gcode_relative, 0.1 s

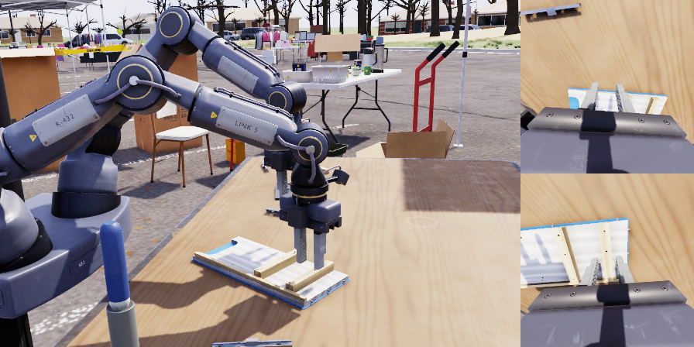R 631 -25 815, 0 0 -100, 85 -52 0, 32. L 564 163 871, 2 2 -100, 86 -51 1, 32. Base. Camera 746 -895 1231, -22 94 -27, 97 22 -4

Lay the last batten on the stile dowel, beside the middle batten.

T1 G91 G1 X0.2 Y0.7 Z6.7
